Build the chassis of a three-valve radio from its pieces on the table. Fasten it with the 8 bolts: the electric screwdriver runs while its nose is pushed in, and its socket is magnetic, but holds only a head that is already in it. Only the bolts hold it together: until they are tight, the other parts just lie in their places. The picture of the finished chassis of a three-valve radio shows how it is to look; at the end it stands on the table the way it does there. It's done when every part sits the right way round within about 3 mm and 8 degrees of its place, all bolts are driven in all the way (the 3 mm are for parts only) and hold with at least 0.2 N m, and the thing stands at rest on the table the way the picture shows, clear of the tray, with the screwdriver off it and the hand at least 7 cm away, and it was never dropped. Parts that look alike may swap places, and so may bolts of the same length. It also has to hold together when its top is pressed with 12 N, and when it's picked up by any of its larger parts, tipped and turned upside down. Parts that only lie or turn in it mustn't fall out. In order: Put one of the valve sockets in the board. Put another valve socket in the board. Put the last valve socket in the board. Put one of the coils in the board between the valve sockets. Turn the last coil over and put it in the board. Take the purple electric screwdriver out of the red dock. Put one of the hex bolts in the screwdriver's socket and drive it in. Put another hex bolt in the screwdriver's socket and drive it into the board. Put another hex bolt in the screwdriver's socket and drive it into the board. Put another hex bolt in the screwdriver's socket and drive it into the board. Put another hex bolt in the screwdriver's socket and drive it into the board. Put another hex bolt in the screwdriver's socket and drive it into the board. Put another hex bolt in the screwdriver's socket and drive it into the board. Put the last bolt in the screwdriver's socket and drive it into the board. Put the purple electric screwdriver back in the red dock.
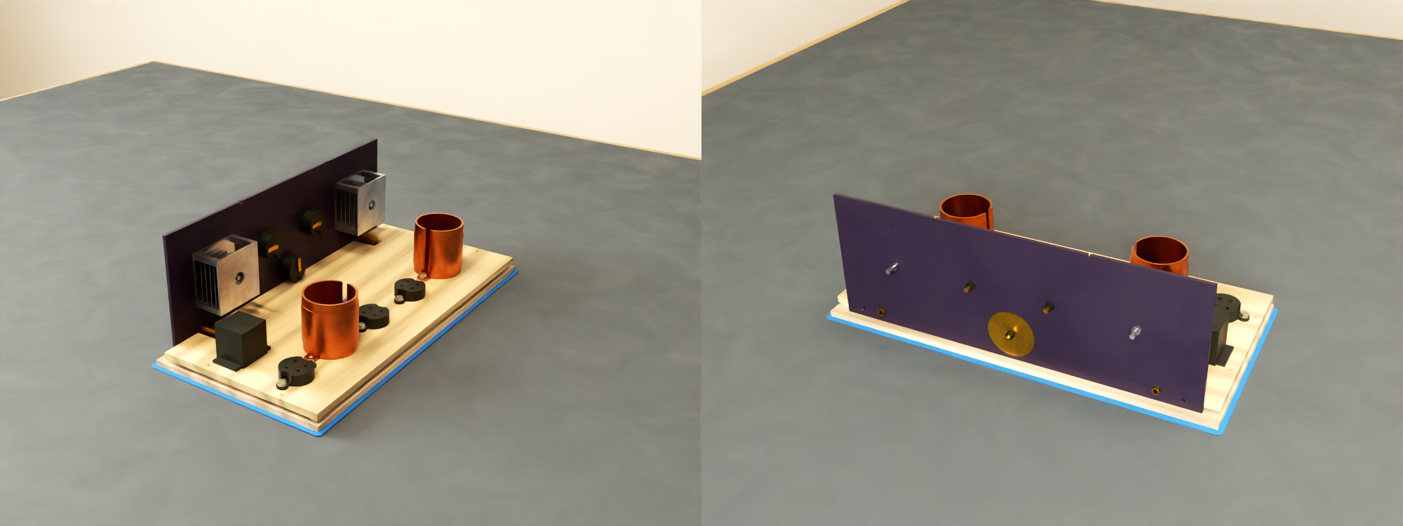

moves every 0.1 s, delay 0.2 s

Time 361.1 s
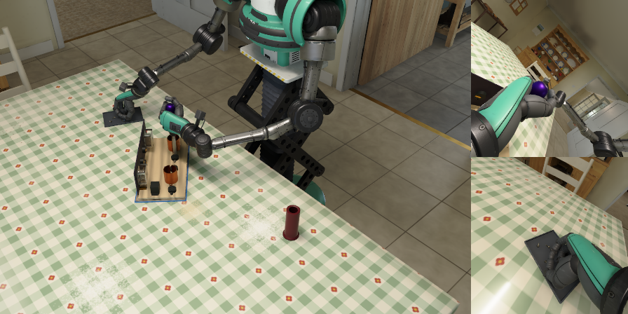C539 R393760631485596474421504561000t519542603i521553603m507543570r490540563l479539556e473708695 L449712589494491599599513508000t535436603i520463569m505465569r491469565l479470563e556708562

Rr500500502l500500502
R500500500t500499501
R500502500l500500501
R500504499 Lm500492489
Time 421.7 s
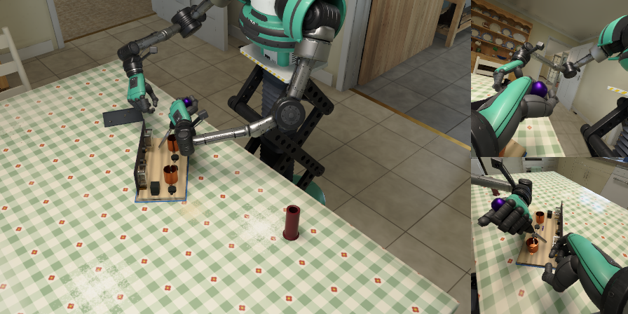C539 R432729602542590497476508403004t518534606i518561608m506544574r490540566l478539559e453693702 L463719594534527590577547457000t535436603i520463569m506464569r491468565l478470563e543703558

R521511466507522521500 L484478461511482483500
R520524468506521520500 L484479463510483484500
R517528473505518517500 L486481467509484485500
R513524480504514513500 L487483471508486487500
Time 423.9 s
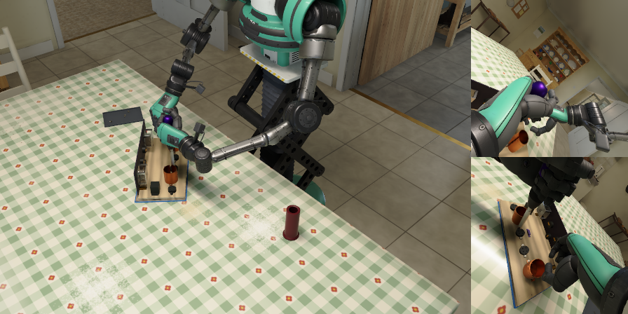C539 R443740583500600500434500424004t518534606i518561608m506544574r490540566l478539559e462703686 L450708566494492599599513507000t535436603i520463569m506464569r491469564l478470563e552703553

Ll501491485
hold
hold
Lm500492490
Li501491487
Lr498490490
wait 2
Ll500491486
Lr499490491
L500501500
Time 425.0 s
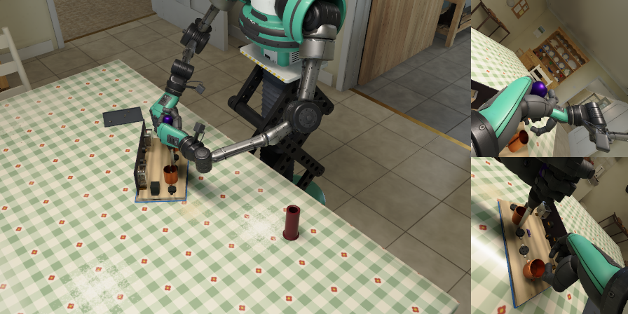C539 R443740583500600500434500424004t518534606i518561608m506544574r490540566l478539559e462703686 L450708566494492599599513507000t535436603i520463569m506464569r491469564l479470563e552703553

L500503499m499493489
L500503499r499490490
L500502500
L500502501
L500502501m500493489
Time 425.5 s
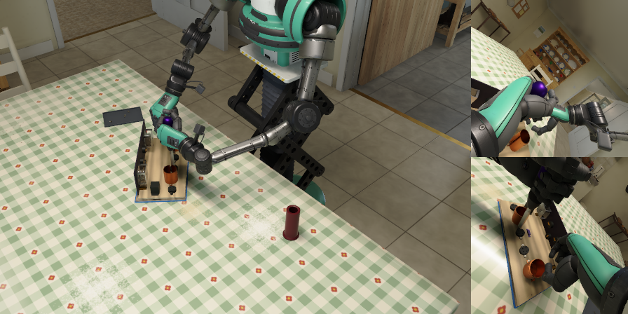C539 R443740583500600500434500424004t518534606i518561608m506544574r490540566l478539559e462703686 L450709566494492599599513507000t535436603i520463569m505464569r491468566l479470563e551703553

L500499500r499491489
hold
Lr499491488
hold
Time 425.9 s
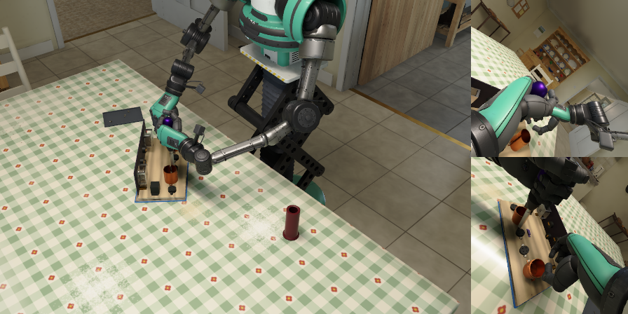C539 R443740583500600500434500424004t518534606i518561608m506544574r490540566l478539559e462703686 L450710566494492600599513507000t535436603i520463569m505464569r491468566l479470563e551703553

hold
hold
hold
Lm500493489
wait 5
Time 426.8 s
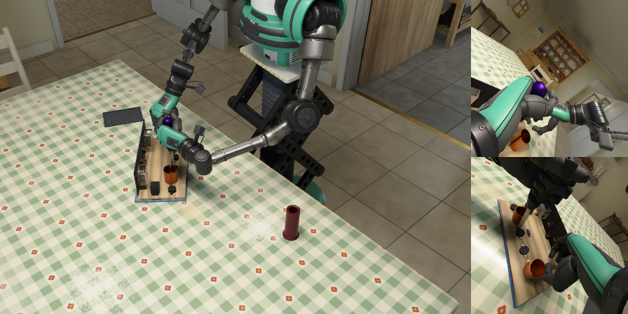C539 R443740583500600500434500424004t518534606i518561608m506544574r490540566l478539559e462703686 L450710566494492599599513507000t535436603i520463569m505464569r491469564l479470563e551703553

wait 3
L501501500
L501501501
L500501502
L500501503
L500501503
hold
L501502501
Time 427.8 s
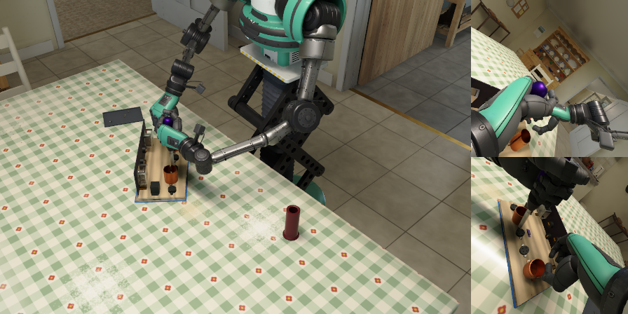C539 R443740583500600500434500424004t518534606i518561608m506544574r490540566l478539559e462703686 L450710567494493600599513507000t535436603i520463569m505464569r491469564l479470563e552703554

hold
L500502501l500491486
hold
L500498501501500500500
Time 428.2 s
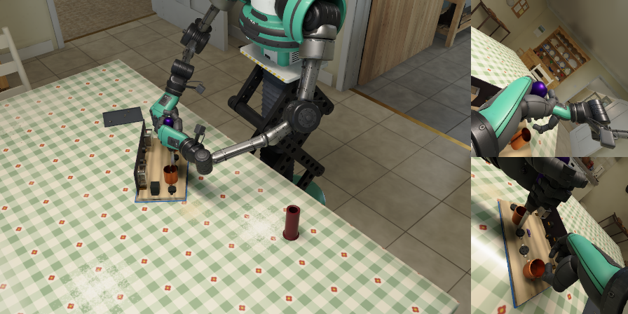C539 R443740583500600500434500424004t518534606i518561608m506544574r490540566l478539559e462703686 L450711567494493600599513507000t535436603i520463569m505464569r491469564l478470563e552703554

hold
Lm501493489r500490490
L500499501
Li502492486
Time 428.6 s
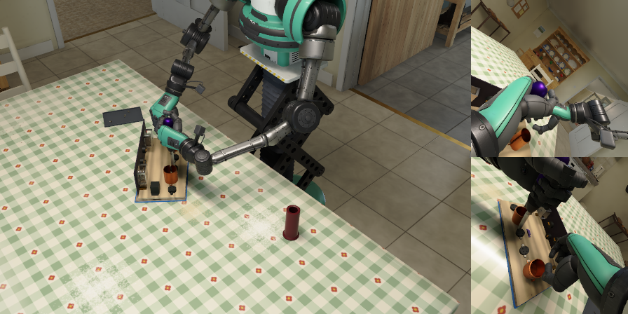C539 R443740583500600500434500424004t518534606i518561608m506544574r490540566l478539559e462703686 L450711567494493600599513507000t535436603i520463569m506464569r491469564l478470563e552703554

Lr499490490
hold
Lm500493488
hold
hold
Lm499493489
hold
Lr498490490
hold
Li501492487
hold
hold
Lm500493489
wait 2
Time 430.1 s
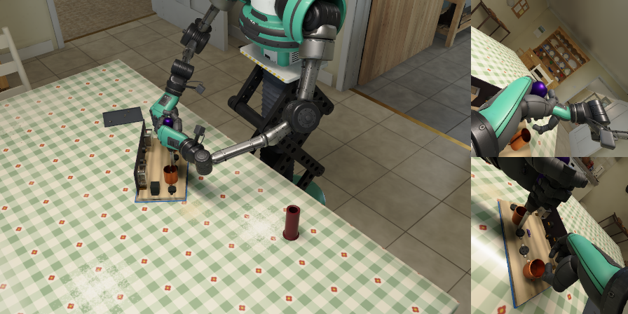C539 R443740583500600500434500424004t518534606i518561608m506544574r490540566l478539559e462703686 L450711567494493600599513507000t535436603i520463569m505464569r491468565l478470562e551703554

hold
hold
hold
Lr499490491
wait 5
Lr499491489
hold
R499498501t500497500i500503500
R494491505499499499500 L500501500
R487482510499498499500i499502500 L500503499i501492486r500491488
R478473517498496498500 L500503500
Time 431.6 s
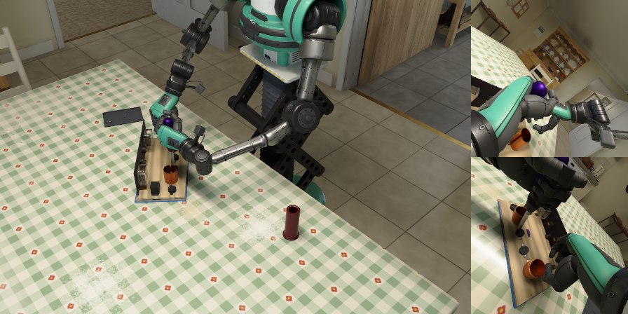C539 R442738583500600499435500424007t518532606i518563608m506544574r490540566l478539559e461702687 L450711567494493600599513507000t535436603i520463569m505464569r491468565l478470562e551703554

R470470522498495497500 L500504500501500500500
R462478528497494496500 L500505500
R456488531496493495500 Lm500493489
R454495532496492495500 L500504501r499490489
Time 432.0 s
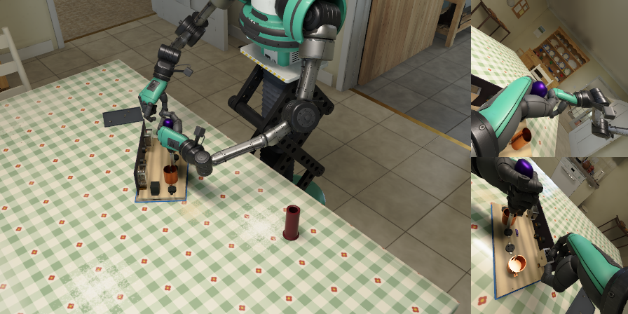C539 R430728592504600496440500420008t518531606i518563608m506544574r490540566l478539559e455696696 L450711566494492599599513507000t535436603i520463569m505464569r491469564l478470563e551703554

R453498532496492495500
R453500532496493495500 L500504500
R453501533496493495500
R453501533496493495500 Lr498490490
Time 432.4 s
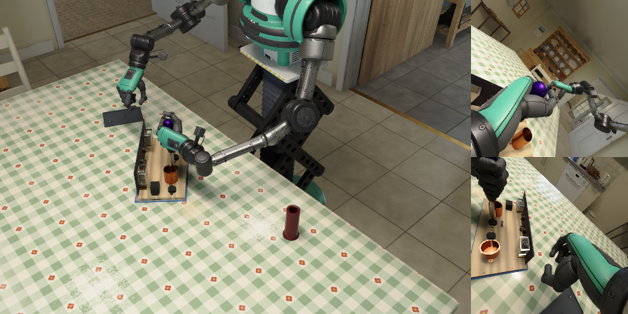C539 R411727605512599492450499414008t518531606i518563608m506544574r490540566l478539559e451688707 L450712567494493600599513507000t535436603i520463569m506464569r491469564l479470563e551703554

R453503533496492495500
R455508531496492495500
R460516528497493496500 L500504499
R470530521498495497500
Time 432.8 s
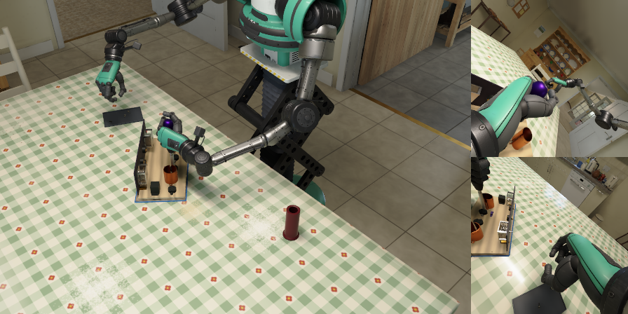C539 R390729620521597488460497408008t518531606i518563608m506544574r490540566l478539559e447684707 L450712567493493600599513507000t535436603i520463569m506464569r491469564l478470563e551703554

R478542515499497498500
R483545511499497499500
R486541509 Li500491487
R488534508500499500500
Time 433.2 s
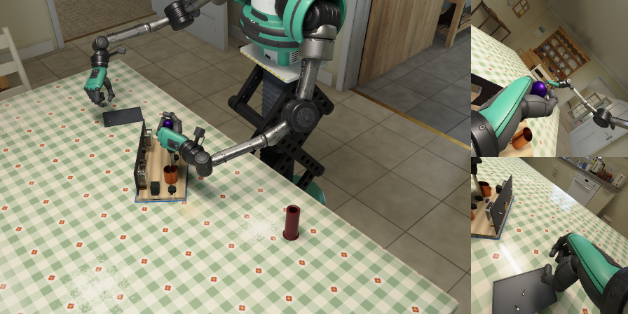C539 R381743626525596487465496406008t518531606i518563608m506544574r490540566l478539559e445686698 L450712567493493600599513507000t535436603i520463569m506464569r491469564l478470563e551703554

R492529506500499500500
R495522503500499500500
R498517501 L500504500
R499509500 Li501492487
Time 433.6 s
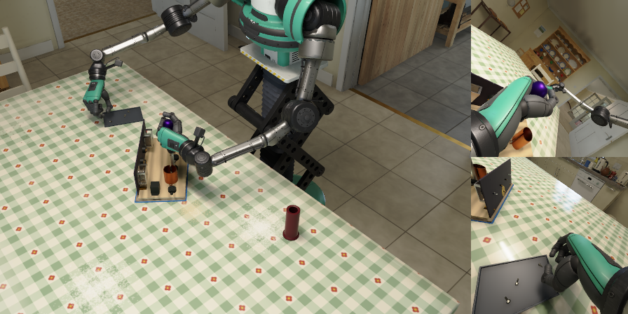C539 R378756628526595486467496406008t518531606i518563608m506544574r490540566l478539559e444686688 L450712567494492600599513507000t535436603i519463569m506464569r491469564l478470563e551703554

hold
hold
hold
hold
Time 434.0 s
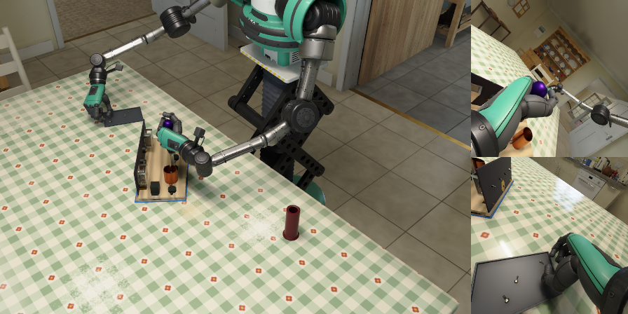C539 R378758628526596487467496406008t518531606i518563608m506544574r490540566l478539559e443686686 L450712567493493600599513507000t535436603i520463569m506464569r491469564l478470563e550703554

Li502492487
Lr499490491
hold
L501504500l500491485
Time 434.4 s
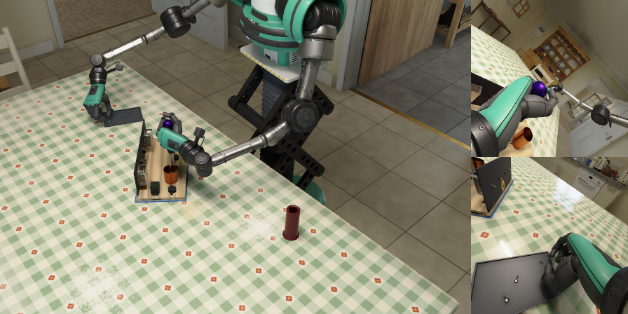C539 R378758628526596487467496406008t518531606i518563608m506544574r490540566l478539559e443686686 L450712567493493600599513507000t535436603i520463569m506464569r491469564l478470563e550703554

Li501492486m500493489
Lm500493489r499490490
L500503500
hold
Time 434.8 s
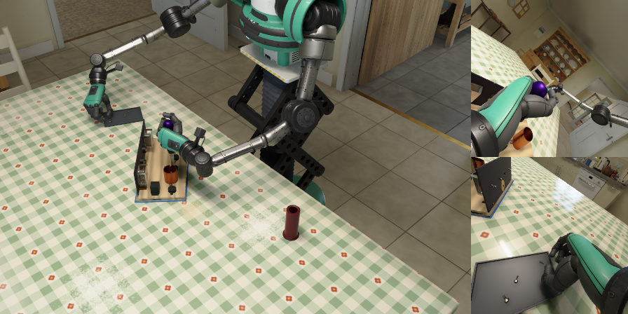C539 R378758628526596487467496406008t518531606i518563608m506544574r490540566l478539559e443686686 L450713567493493600599513508000t535436603i520463569m506464569r491468565l478470563e551703554

hold
hold
hold
L500499500501500500500r499490489
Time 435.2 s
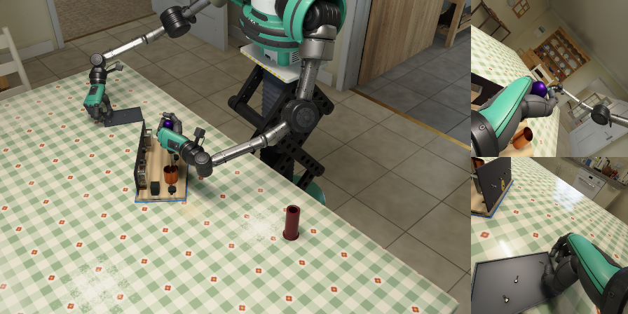C539 R378758628526596487467496406008t518531606i518563608m506544574r490540566l478539559e443686686 L450713567493493600599513507000t535436603i520463569m506464569r491468565l478470563e550703554

L500497499500500500500
L500498499
hold
hold
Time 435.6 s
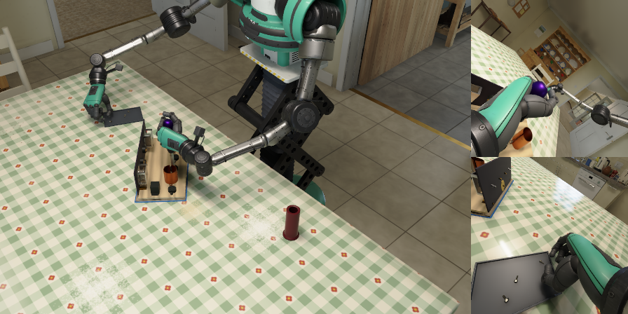C539 R378758628526596487467496406008t518531606i518563608m506544574r490540566l478539559e443686686 L449712567493493600599513507000t535436603i520463569m506464569r491469564l478470563e551703554

L501499500
R500500501 Lr498490490
hold
hold
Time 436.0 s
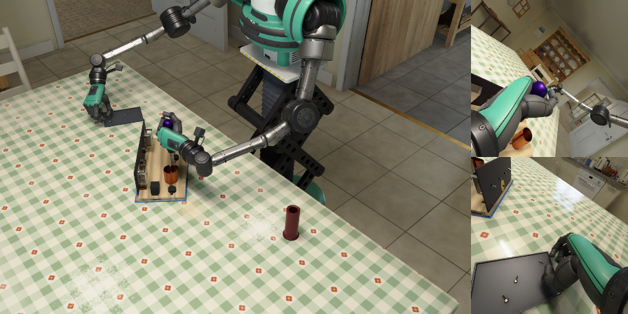C539 R378758628526596487467496406008t518531606i518563608m506544574r490540566l478539559e443686686 L450712566493492599599513508000t535436603i520463569m506464569r491469564l478470563e551703554

hold
hold
Lr499490490
hold
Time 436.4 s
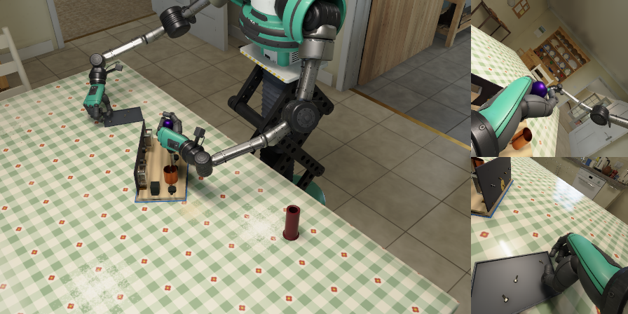C539 R378758628526596487467496406008t518531606i518563608m506544574r490540566l478539559e443686686 L450712566493492599599513508000t535436603i520463569m506464569r491469564l478470563e551703554

hold
hold
hold
hold
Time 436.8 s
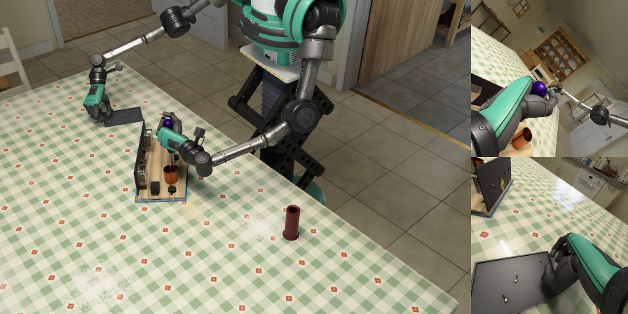C539 R378758628526596487467496406008t518531606i518563608m506544574r490540566l478539559e443686686 L450712566493492599599513508000t535436603i520463569m506464569r491469564l478470563e551703554

hold
hold
Lm499493488
hold
